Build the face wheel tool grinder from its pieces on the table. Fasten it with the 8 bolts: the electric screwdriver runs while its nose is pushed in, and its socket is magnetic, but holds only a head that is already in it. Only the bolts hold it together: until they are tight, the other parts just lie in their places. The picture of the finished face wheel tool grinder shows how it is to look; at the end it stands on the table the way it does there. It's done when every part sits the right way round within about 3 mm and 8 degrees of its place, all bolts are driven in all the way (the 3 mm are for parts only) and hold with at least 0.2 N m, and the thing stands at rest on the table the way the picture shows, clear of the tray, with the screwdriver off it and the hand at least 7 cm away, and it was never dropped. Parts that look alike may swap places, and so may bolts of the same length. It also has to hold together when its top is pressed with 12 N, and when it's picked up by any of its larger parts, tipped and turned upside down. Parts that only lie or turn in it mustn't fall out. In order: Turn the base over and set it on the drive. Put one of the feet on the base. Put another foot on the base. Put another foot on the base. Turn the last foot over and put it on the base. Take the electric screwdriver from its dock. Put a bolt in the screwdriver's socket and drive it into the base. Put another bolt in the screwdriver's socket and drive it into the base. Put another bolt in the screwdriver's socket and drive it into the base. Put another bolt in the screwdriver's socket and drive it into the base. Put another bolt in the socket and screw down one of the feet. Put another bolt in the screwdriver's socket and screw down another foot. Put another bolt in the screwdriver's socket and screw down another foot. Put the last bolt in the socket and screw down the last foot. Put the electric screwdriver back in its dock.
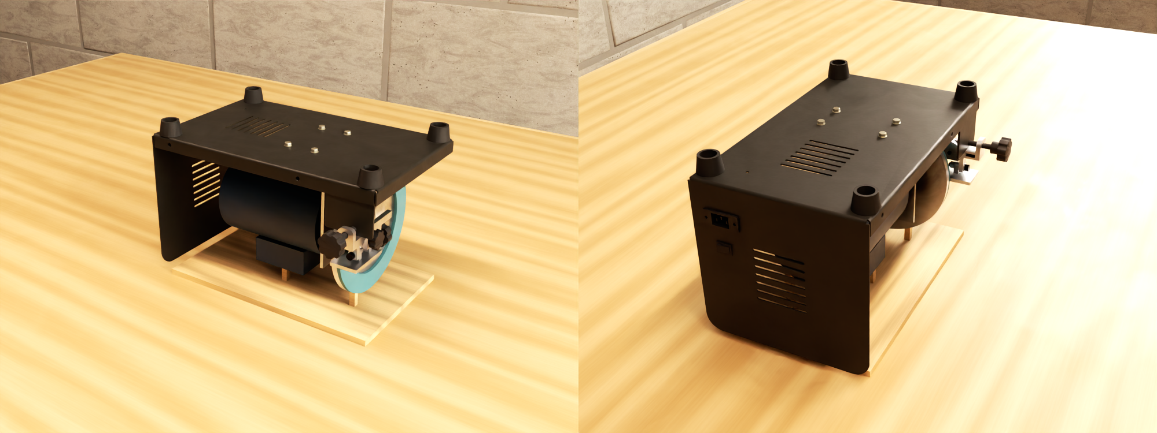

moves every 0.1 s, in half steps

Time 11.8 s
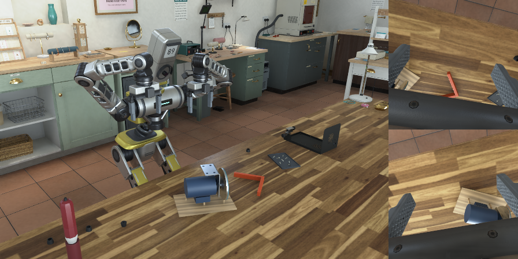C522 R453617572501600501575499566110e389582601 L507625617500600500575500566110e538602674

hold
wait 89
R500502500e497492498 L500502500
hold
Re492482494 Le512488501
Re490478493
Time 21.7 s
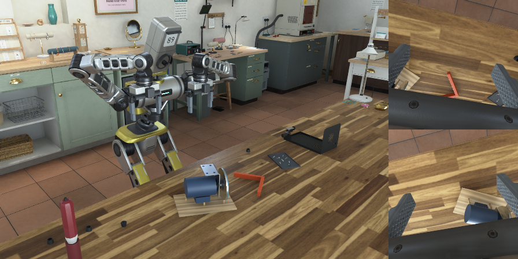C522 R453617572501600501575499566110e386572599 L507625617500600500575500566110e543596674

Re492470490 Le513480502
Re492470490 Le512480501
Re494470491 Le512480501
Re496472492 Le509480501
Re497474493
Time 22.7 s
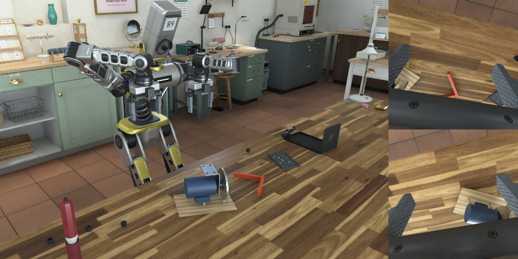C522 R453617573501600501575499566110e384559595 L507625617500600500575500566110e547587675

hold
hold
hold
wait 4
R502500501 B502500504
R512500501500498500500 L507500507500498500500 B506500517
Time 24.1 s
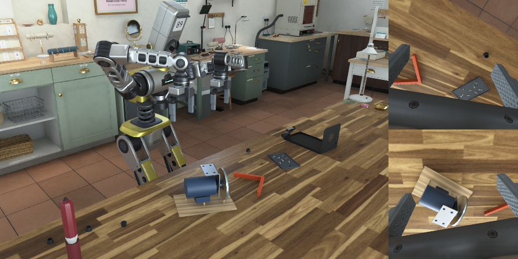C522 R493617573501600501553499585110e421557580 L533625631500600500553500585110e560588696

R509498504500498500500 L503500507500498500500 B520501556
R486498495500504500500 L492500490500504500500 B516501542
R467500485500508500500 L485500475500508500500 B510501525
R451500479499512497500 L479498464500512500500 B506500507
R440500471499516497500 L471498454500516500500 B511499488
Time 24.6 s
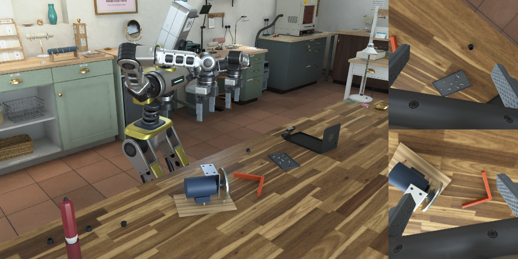C522 R510617574501600501545499589110e438558572 L545625636499600500545500589110e563588703

R435500470500516500500 L469498450500516500500 B525499470
R439502473502516501500 L473502450500516500500 B541499456
R449502479502514501500 L478504458500514500500 B553498446
R455502488501512503500 L477502470500512500500 B558497441
R467500495499508502500 L482500480500508500500 B557497440
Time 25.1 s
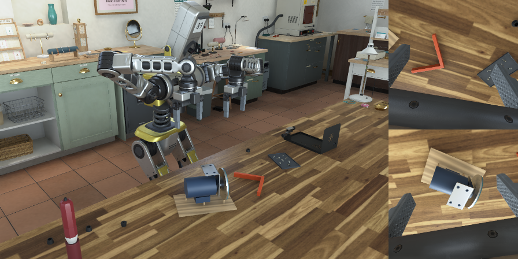C522 R493617551501600501570499572110e422564564 L545625600499600500569500572110e576587662

R484500499 L491500492500504500500 B552497445
R502498501 L501498503500500500500 B542498456
R522500500502494501500 L511498512498494499500 B528499470
R539498503500490500500 L523498523498490499500 B512500486
R548496504500488500500 L531498529500488500500
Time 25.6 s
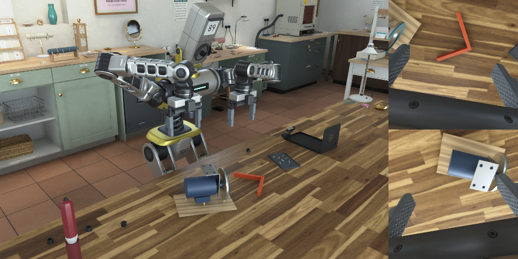C522 R493617535501600501578499563110e424563559 L549625578500600500578500563110e589587636

R544498506500488500500 L528498526500488500500
R532500503 L520500516500492500500e518494520
R516502499498496499500 L510502507
R504500501
R502500501500500500500 L499500502500500500500
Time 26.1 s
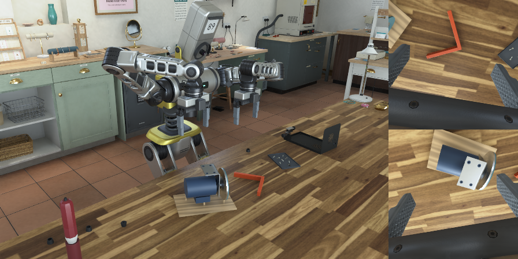C522 R500617537501600500573499568110e431559558 L554625582500600500574500568110e593587641

hold
hold
hold
hold
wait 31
L502500501500500500492
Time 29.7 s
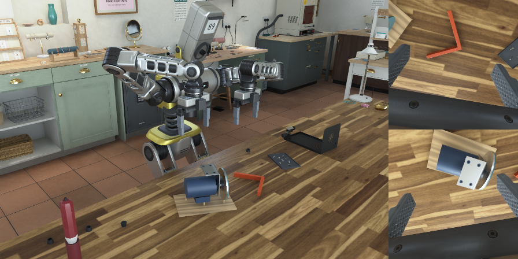C522 R500617537501600501574499567110e431559558 L554625582500600500574500568108e593587640

L524504507500492500500e513490521
L552510516501480503489e528486541
L580514525499470504500
L595516531499464504489
L600518534501462503500
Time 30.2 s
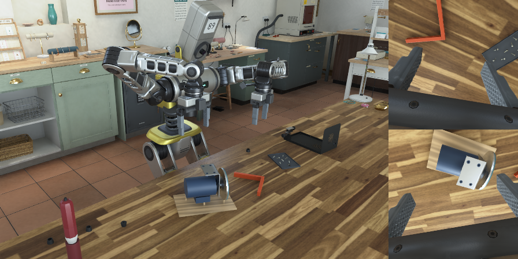C522 R500617537501600501574499567110e431558557 L571628588497600500556502583080e600587651

L601514537501462503490
L599514539501464503500
L601514540501466503491
L600514542502468501500
L600514544502468501492
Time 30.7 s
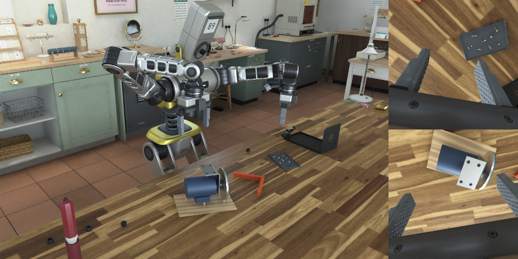C522 R500617537501600501574499567110e431558557 L598632599495600499527502596053e608591668

L599512546500470500500
L597512549500470500493
L595510553501470498500e506502548
L594510554503472499494
L594508554501472498500
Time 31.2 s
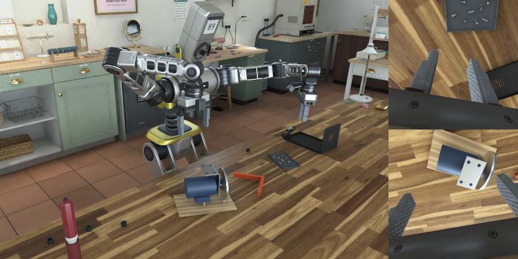C522 R500617537501600501574499567110e431559558 L624635612495600498500502600040e610593681

L594510557501470498496
L594512562501468498500
L590512564501468498500
L589510565502468497500
L589510565502468497500
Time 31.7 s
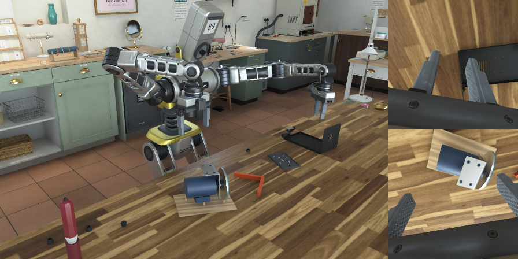C522 R500617537501600501574499567110e431559558 L649638629497600498470501596036e611596689

L587510567502468497500
L584510569502468497500
L584514569502468497500
L579524566502468497500
L561542549502476497500
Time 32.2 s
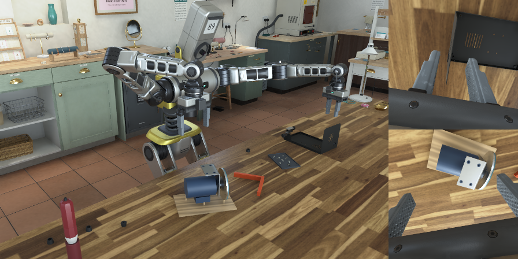C522 R500617537501600501574499567110e431559558 L670642647499600499444500583036e611597687

L539558532502486497500
L519556515501494498500
L507544505
L501526498
hold
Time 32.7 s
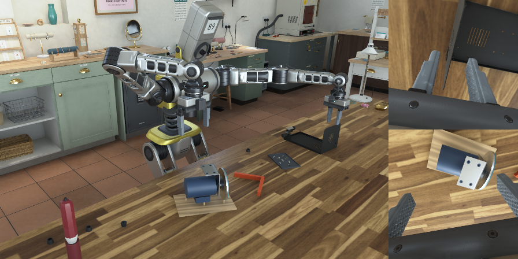C522 R500617537501600501574499567110e431559558 L674654650499600500441500580036e611602685

hold
hold
L500500500
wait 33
L500516500
L500538500
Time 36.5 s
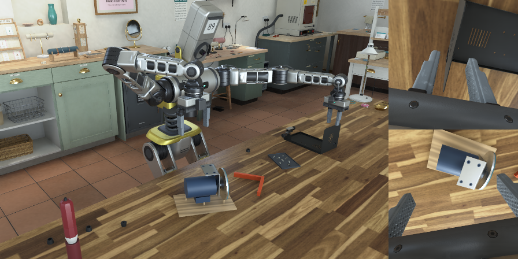C522 R500617537501600501574499567110e431559558 L674656650500600500441500580036e611602685

L499552502
L500554500
L500556500501498498500
L501556498
L500548500
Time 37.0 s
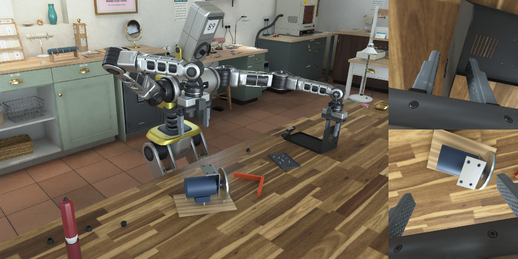C522 R500617537501600501574499567110e431559558 L674670649500600500440500580036e611608685

L500536500
L502520501
hold
L500502500
L498500499500500500464
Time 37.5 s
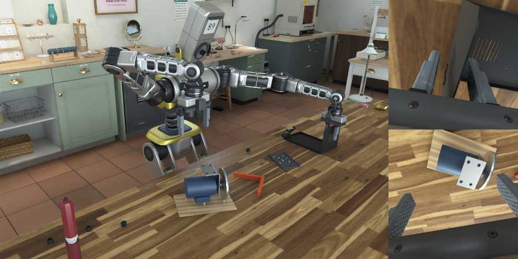C522 R500617537501600501574499567110e431559558 L674674650500600500440500580036e611611684

L500500500
hold
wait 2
L499500502500500500500
L499498502
L499480502
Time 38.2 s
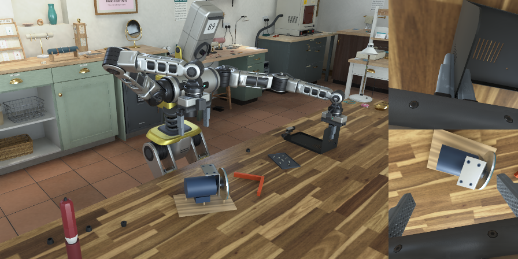C522 R500617537501600501574499567110e431559558 L674674649500600500440500580001e611611684

L499456502
L499434502
L499424502
L499434502
L497450501
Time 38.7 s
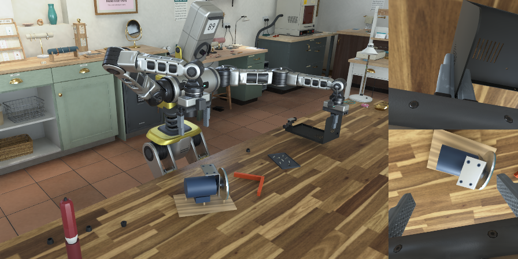C522 R500617537501600501574499567110e431559558 L675659650501600499440502580001e611605687

L497470501
hold
hold
L496496502504500505500
L496496502505500506500
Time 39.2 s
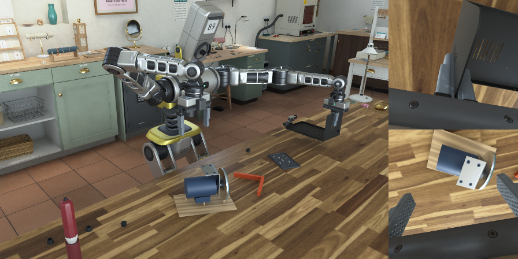C522 R500617537501600501574499567110e431559558 L675657650501600499440501580001e611603686

hold
hold
L496496502505500503500
hold
hold
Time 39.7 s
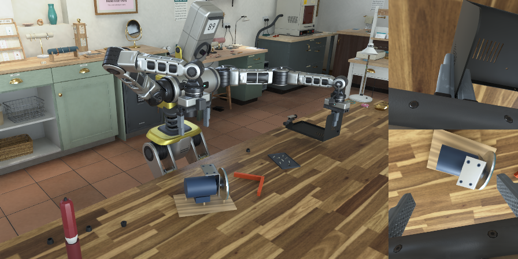C522 R500617537501600501574499567110e431559558 L675657649500600500440500580001e611603685

hold
hold
hold
hold
hold
hold
hold
hold
hold
hold
L496494502505500503500
hold
hold
L494496501
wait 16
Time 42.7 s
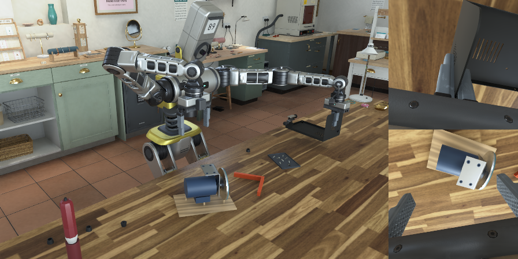C522 R500617537501600501574499567110e431559558 L675657649500600500440500580001e611603684

R499498504504504491493 L481492499502496508500
R497496515509512472500 L451482493499488516500e499490543
R494492523513520456493e411564502 L423472486493480524500
R494488527516524445500 L403468479491474530500e494494562
R497488529521522441491e403632504 L397470478492472536500
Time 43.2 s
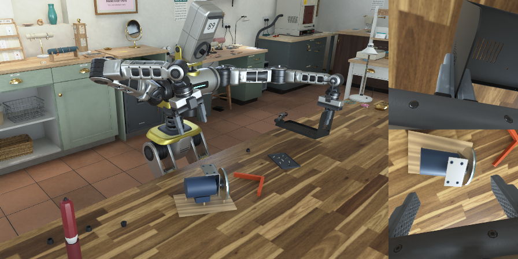C522 R499616541529595507578472556096e415571558 L661653647487599493430496571001e611603695

R503482531523520441500 L394460478492472536500e490492556
R508486534528516442492 L391462482495472540500
R517478536531510441500 L391456479496472541500
R525482539534504443491 L391460482501474544500
R532478539537498446500e511628512 L393456483504476547500
